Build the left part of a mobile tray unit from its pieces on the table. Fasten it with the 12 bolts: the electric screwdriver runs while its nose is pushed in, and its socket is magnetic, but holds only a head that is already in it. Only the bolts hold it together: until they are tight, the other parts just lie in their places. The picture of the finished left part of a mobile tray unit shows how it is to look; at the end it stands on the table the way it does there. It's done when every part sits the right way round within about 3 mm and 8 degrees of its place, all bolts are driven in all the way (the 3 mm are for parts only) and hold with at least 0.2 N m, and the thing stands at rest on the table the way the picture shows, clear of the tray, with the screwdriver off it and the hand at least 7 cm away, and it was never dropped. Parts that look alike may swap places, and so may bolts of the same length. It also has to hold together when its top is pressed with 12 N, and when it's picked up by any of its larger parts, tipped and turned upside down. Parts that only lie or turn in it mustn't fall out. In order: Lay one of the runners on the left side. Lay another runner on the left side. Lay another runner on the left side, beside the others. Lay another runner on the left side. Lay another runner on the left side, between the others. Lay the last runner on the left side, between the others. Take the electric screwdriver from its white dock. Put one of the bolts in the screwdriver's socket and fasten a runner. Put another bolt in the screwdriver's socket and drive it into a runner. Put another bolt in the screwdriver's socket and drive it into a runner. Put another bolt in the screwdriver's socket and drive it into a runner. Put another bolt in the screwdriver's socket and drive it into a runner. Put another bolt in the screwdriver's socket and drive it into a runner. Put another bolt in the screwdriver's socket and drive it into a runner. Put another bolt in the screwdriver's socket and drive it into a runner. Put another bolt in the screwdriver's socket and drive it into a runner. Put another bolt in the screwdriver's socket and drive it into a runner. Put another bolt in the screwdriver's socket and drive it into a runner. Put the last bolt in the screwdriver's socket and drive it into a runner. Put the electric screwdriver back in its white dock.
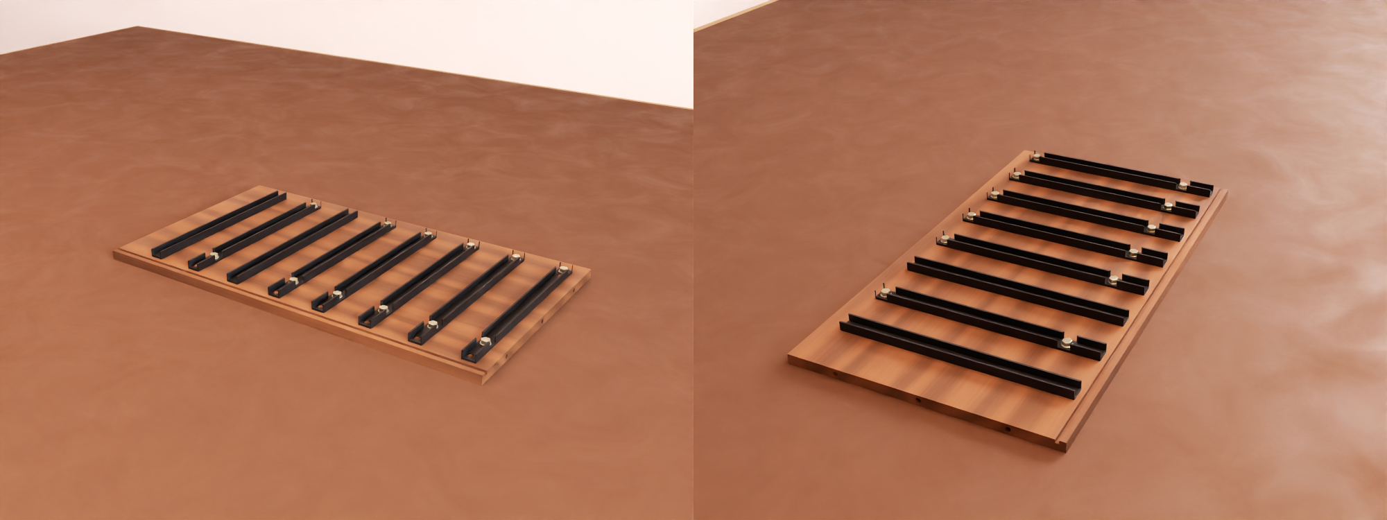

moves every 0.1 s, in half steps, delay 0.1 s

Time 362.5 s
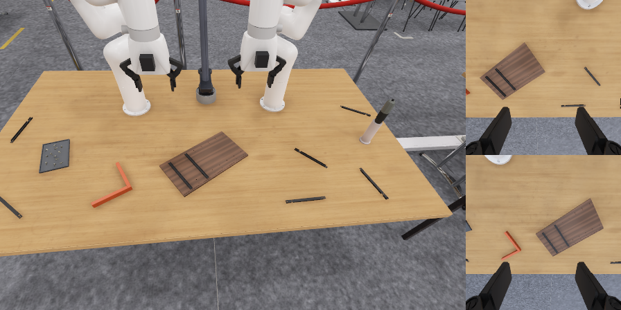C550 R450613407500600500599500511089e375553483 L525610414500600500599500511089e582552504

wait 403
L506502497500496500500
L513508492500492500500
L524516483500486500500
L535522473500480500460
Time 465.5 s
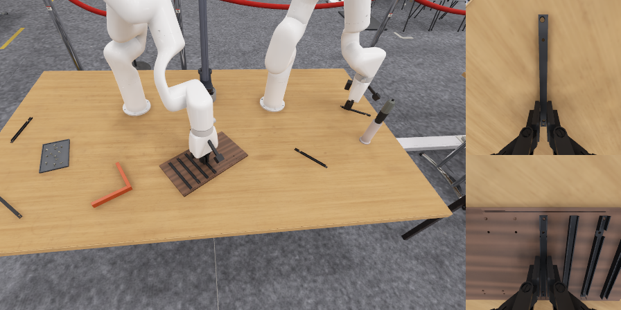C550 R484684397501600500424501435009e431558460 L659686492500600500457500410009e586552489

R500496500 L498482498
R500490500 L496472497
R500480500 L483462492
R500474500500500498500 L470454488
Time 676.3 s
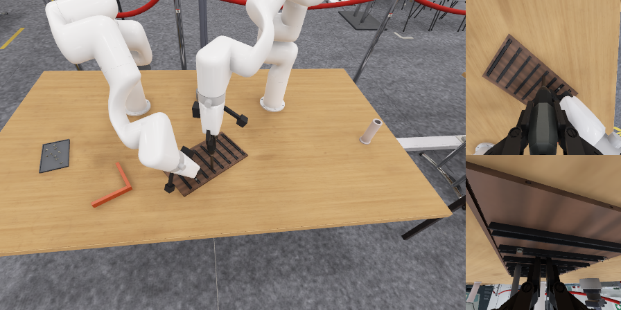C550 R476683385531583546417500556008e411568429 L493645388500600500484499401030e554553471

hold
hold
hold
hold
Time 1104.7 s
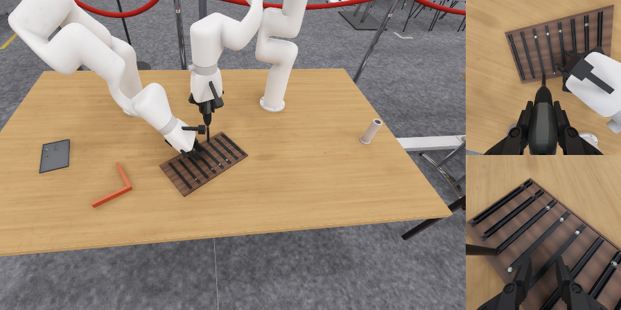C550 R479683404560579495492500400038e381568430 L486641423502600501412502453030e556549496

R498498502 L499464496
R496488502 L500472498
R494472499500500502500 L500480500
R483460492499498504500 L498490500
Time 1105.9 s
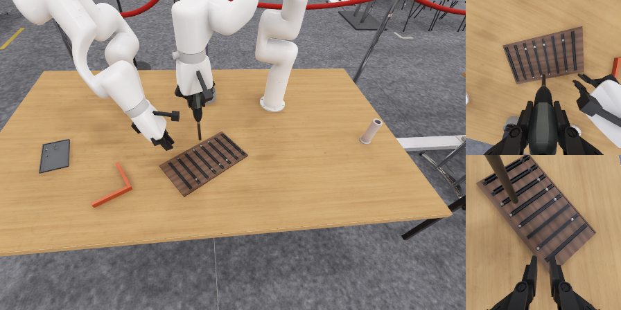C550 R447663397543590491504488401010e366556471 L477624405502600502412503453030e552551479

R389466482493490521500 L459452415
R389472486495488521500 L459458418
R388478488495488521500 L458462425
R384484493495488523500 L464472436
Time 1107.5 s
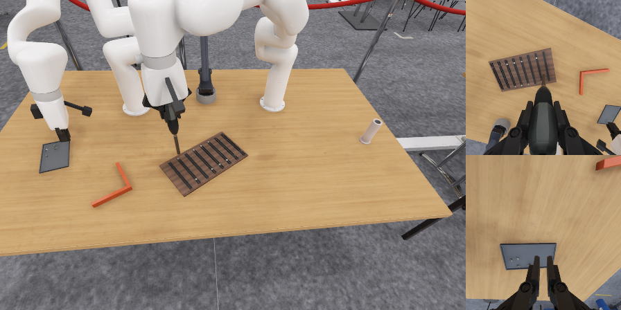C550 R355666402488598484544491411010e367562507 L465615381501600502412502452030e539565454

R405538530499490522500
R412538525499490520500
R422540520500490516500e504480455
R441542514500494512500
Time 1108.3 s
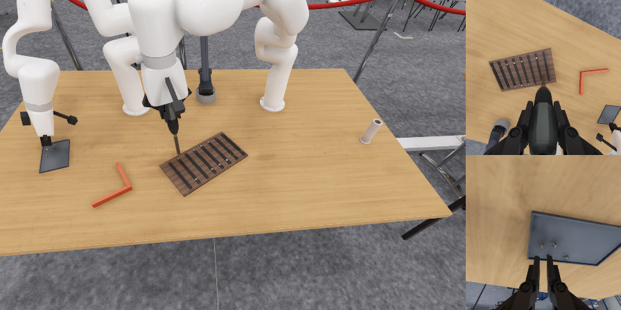C550 R331681409473595483553500415010e368556491 L465615381501600502412502453030e539565454

R500510502
hold
hold
hold
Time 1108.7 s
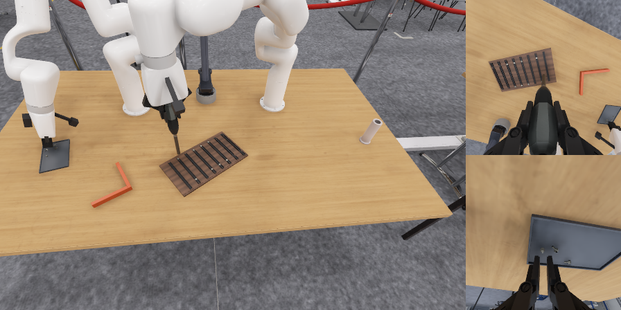C550 R331683409473595483553500415010e367557491 L465615381501600502412502452030e539566453

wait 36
R500504500
R502508502
R502508502
R500508502
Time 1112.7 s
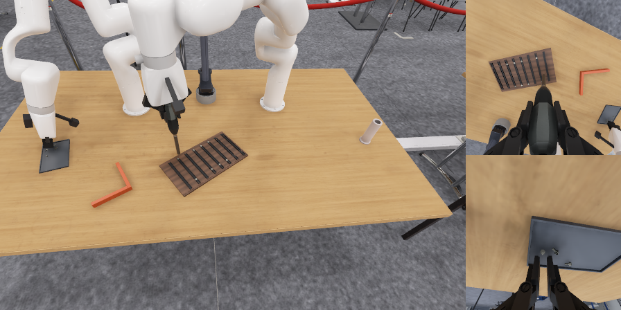C550 R332684410473595482553500415010e366557490 L465615381501600502412502453030e539566453

R498506500
R500504498
R500504500
hold
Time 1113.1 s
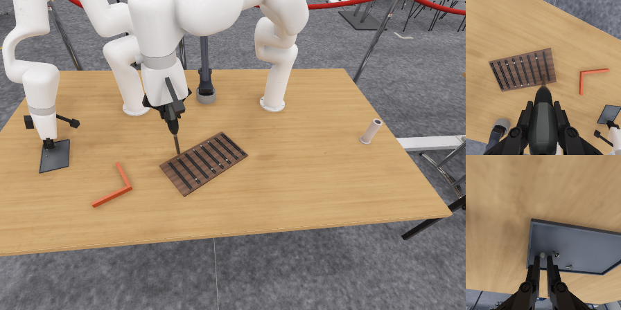C550 R331685410473595483553500415010e365558490 L465615381501600502412502453030e539566453

hold
hold
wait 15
R498500502
R498498502
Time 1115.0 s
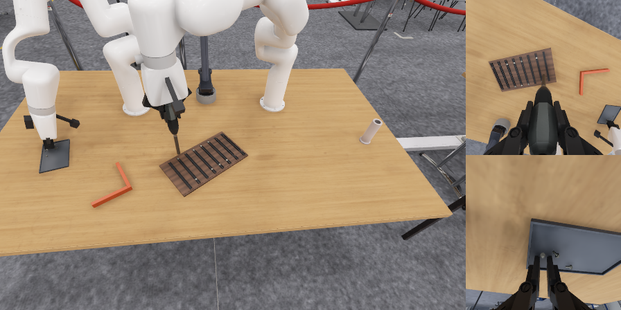C550 R331685410473595483553500415010e365558490 L465615381501600502412502453030e539566453

R498498502
R498498500
hold
R498502500
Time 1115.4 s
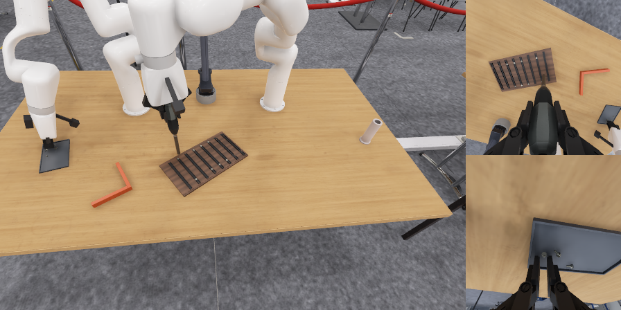C550 R331684410473595483553500415010e365558490 L465615381501600502412502453030e539566453

hold
R500502500
hold
hold
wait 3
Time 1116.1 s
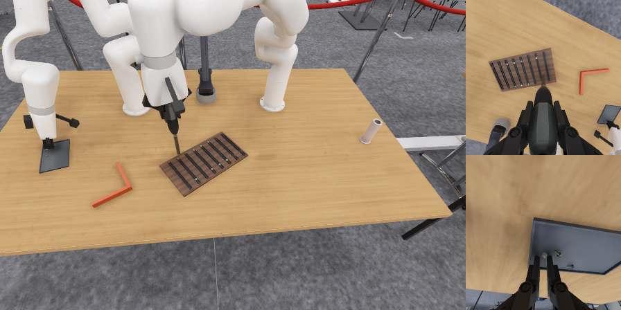C550 R331685410473595483553500415010e365558490 L465615381501600502412502453030e539566453

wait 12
R502500500
R502498498
hold
R500500498
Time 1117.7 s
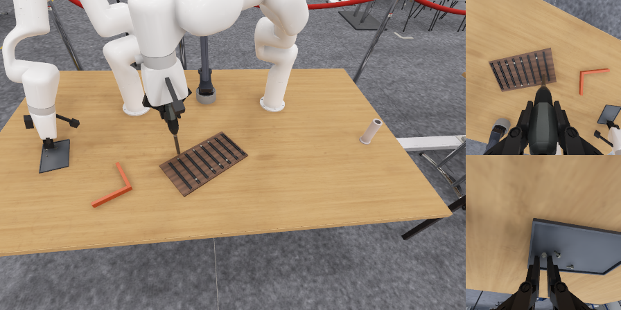C550 R331685410473595483553500415010e365558490 L465615381501600502412502453030e539566453

R500504498
R500504498
hold
hold
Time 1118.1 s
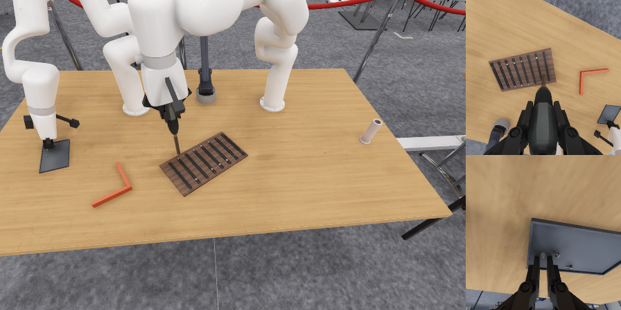C550 R331685410473595483553500415011e365558490 L465615381501600502412502453030e539566453

hold
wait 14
R500504498500500500495
R500504498500500500495
R500504500500500500495
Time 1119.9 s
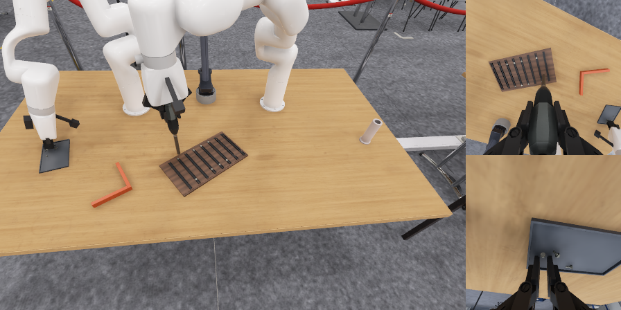C550 R331685410473595483553500415010e365558490 L465615381501600502412502453030e539566453

hold
R500504500498500500495
hold
hold
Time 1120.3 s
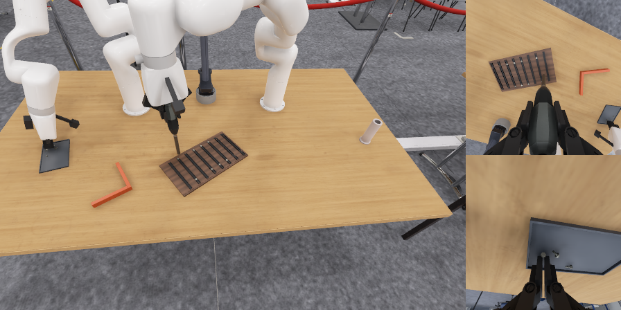C550 R331685409473595482553499415002e364558490 L465615381501600502412502453030e539566453

hold
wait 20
R500502500
R500498502
R502492502
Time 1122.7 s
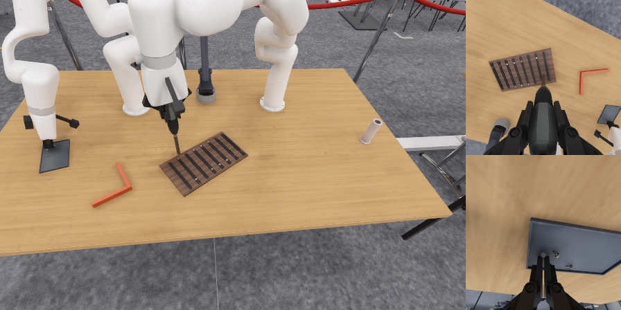C550 R331685410473595482553499415002e365558490 L465615381501600502412502453029e539566453

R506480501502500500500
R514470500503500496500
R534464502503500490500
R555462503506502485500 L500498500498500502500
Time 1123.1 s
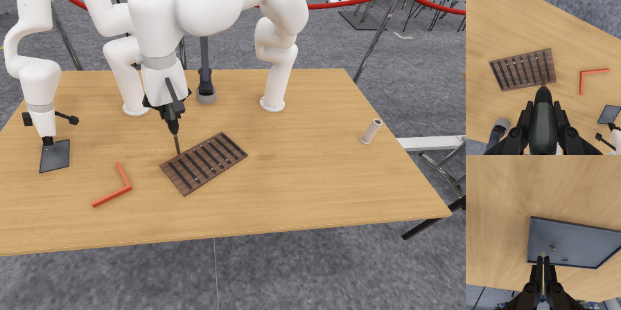C550 R335679410476596484553499415002e371556494 L465615381502600502412502453029e539566453

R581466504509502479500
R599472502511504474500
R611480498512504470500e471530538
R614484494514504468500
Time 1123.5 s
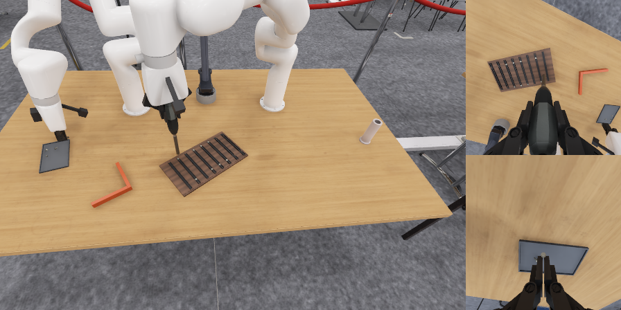C550 R354673410492599491550496414002e369561506 L465615381501600501412501453029e540565454

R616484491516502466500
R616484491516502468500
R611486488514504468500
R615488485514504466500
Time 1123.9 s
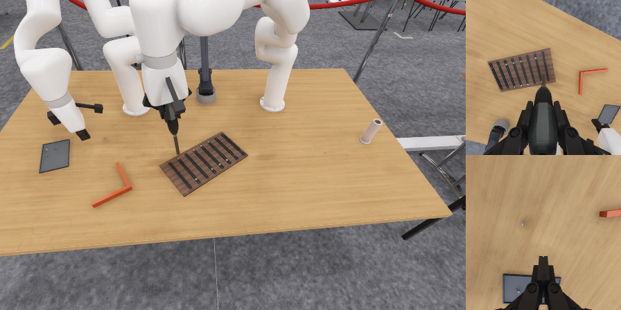C550 R378670408515599501547494412000e362563503 L465615381501600501412501453029e540565454

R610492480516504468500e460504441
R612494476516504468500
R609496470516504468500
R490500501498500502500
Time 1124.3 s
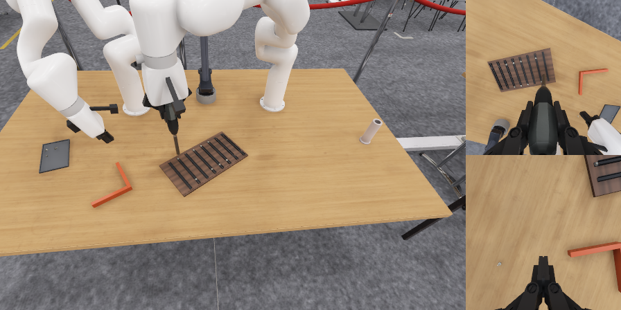C550 R401668403537592511543494410000e355564488 L465615381501600501412501452029e540565454

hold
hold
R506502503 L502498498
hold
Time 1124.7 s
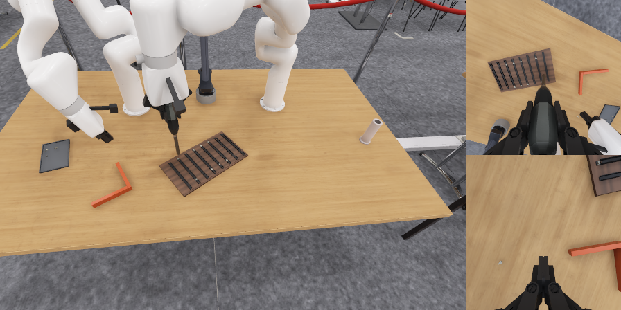C550 R394669405531595508544493410000e358563494 L465615381501600501412501452029e540565454

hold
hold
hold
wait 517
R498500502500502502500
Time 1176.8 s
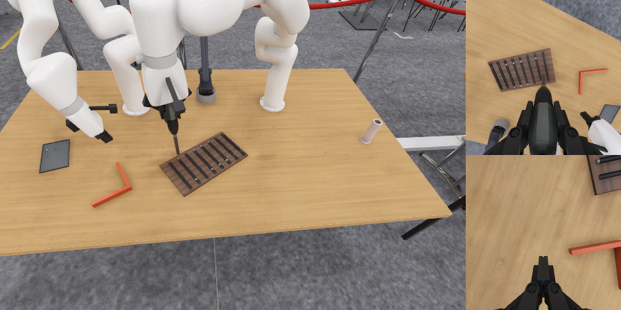C550 R394669405531595508544493410000e357563494 L465615381501600501412501453029e540565454

R497500504502506504514
R493500509503512508511
R490500513503518510500
R486502520505524511500
